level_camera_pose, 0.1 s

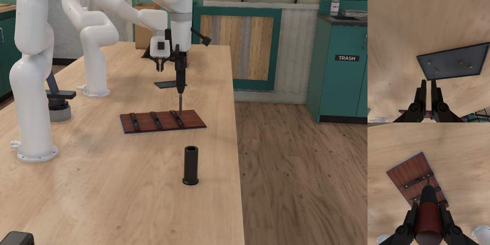R -3 339 1447, 1 100 0, -23 0 -97, 34. L -111 502 2041, 1 94 -34, 99 4 15, 8. Camera 593, 1 37 93, 100 -2 0
R499585612501600500477500403034 L472626760501594466599504515008

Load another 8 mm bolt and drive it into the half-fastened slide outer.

R499585612501600500477500403000 L472628759501594466599504515009
